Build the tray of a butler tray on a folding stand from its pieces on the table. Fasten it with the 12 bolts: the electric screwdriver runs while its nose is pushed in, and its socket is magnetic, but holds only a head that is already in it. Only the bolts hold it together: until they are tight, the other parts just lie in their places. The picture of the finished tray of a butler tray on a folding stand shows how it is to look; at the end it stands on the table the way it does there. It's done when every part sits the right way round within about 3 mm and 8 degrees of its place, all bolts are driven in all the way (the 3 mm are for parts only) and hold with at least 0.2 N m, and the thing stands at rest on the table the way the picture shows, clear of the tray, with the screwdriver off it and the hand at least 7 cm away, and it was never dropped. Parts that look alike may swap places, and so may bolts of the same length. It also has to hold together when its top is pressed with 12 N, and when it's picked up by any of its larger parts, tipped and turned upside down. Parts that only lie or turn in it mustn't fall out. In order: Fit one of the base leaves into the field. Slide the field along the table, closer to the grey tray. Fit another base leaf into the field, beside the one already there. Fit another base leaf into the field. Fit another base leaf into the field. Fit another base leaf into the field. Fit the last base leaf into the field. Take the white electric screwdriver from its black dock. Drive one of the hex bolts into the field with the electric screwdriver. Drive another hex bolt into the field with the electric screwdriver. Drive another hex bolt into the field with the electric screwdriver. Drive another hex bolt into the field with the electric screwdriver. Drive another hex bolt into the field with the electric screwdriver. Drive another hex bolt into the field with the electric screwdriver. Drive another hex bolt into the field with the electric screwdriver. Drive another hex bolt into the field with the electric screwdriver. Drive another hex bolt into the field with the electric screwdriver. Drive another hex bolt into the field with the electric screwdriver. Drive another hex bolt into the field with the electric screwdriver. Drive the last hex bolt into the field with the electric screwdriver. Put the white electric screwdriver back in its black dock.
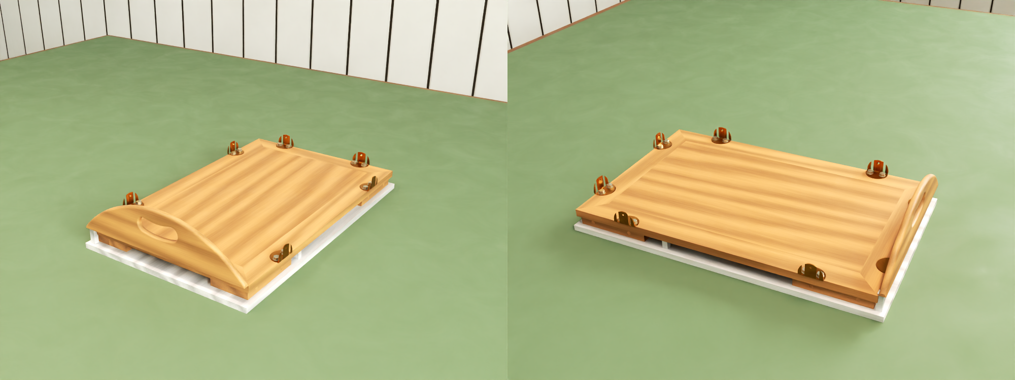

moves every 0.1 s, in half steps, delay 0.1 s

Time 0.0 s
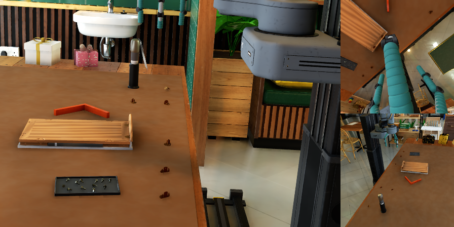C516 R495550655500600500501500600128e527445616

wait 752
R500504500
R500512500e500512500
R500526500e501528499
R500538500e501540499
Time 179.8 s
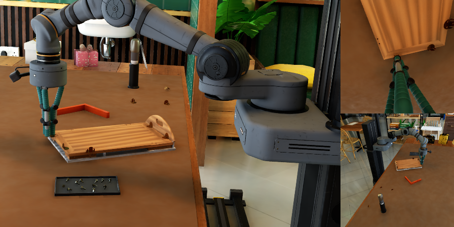C516 R420623610500600500583500445005e472532587

hold
R507506502
R506506500
R506506500
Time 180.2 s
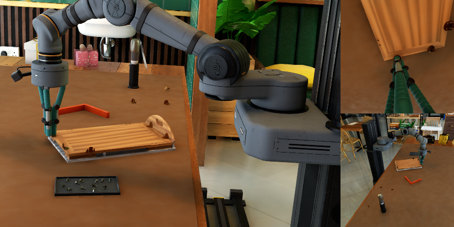C516 R421623610500600500583500445005e473531587

R506506503
R505504506
hold
R505504506
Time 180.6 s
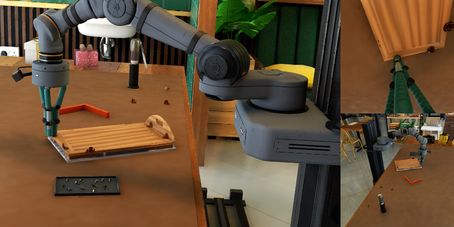C516 R422623610500600500583500445005e473531588

R505504506
R507504504
R506504503
hold
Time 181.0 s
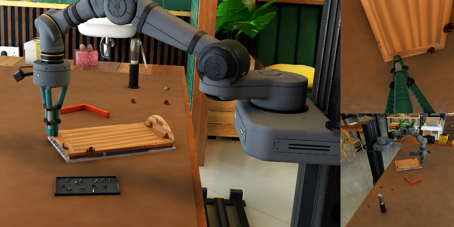C516 R422623611500600500583500445005e473530588

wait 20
R501502501500500500506
hold
hold
hold
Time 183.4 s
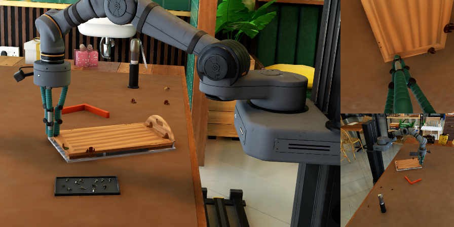C516 R422623611500600499583500445012e473530588

R500498500
R500494500
R501484501500500500512
R508474503
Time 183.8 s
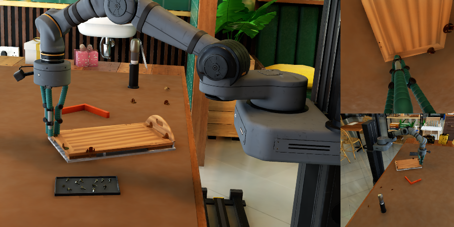C516 R422622611500600499583500445014e474530588

R515466505
R521464505
R521468505
R517476503
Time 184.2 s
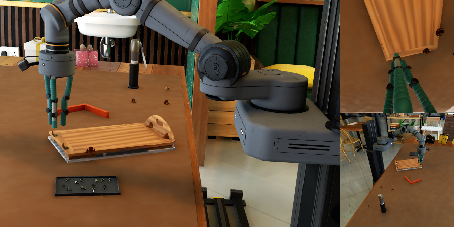C516 R426615612499600500583500445024e477525587

R513486505
R506494503
hold
hold
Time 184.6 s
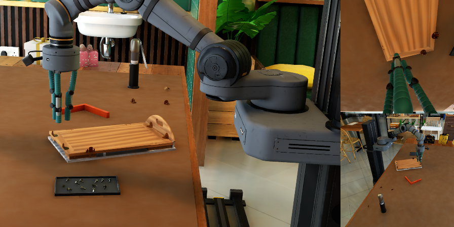C516 R428612613499600499583500445024e479522587

hold
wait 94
R501496501
R503492503500498500518
R517490512500494500500
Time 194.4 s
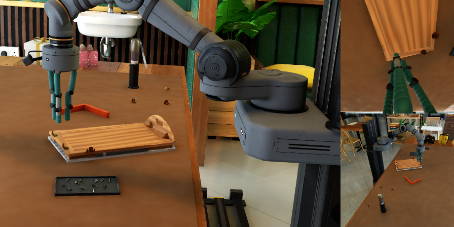C516 R428612613500600500583500445024e479522587

R530488524500488500500
R550486538500482500500
R566486550500476500500
R576488558500470497500
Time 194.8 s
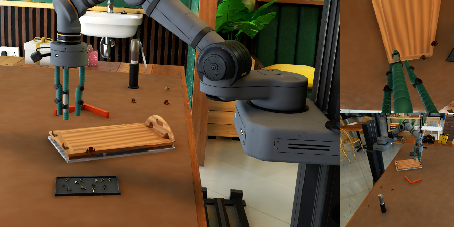C516 R434609618499600500588500452042e483517589

R581490561500468497500
R583492565500468500500
R580490565500468500500
R580492562500468497500
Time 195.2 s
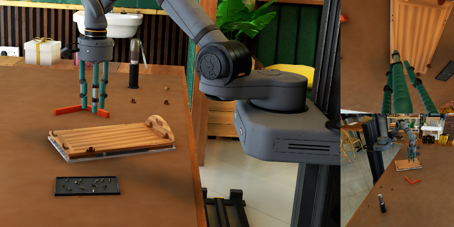C516 R451607631499600500596501474042e493510595

R581498561500468497500
R581502561500468497500
R581506561499468499500
R580510562500468500500
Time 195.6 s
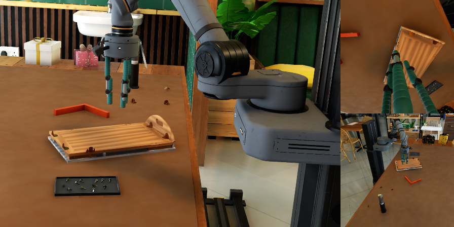C516 R469606644500600500600500498042e502507603

R578514564501468499500e534506539
R577520562501470499500
R579528561500472500500
R570532555500474500500
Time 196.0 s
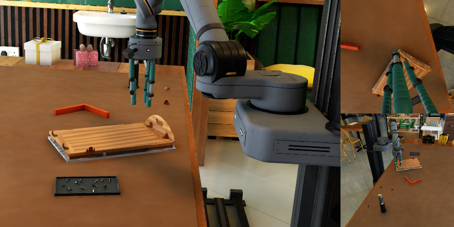C516 R486609658500600500598500522042e510507612

R556534546501478499500
R537528531501484499500
R523518519501488499500
R514510512
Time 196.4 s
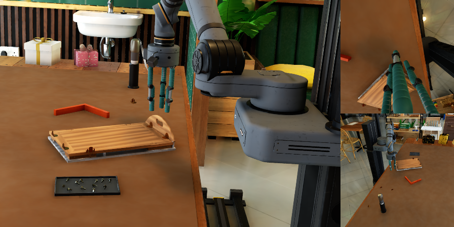C516 R499616668500600500593500538042e515510621

hold
R500500500500500500500
hold
hold
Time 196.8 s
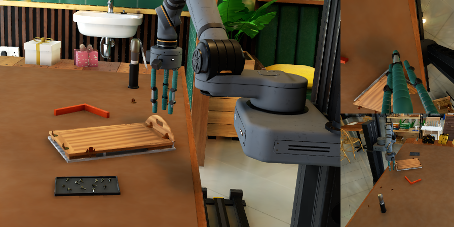C516 R500618669500600500591500540042e515511623

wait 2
B500499500
B500494500
B500485500
B500476500
B500468500
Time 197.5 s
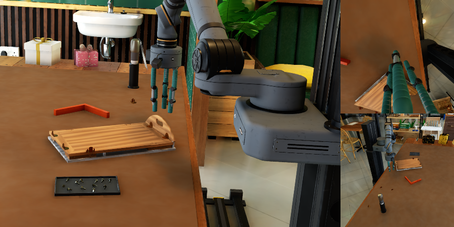C516 R500617673500600500591500540042e515511626

B501460500
B501453499
B500447499
B500442500
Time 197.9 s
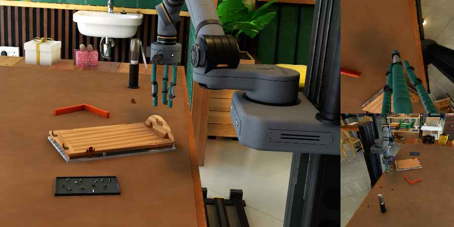C516 R500618692500600500592500540042e515511642

B501437500
B501434500
B501432499
R501500501 B501430499
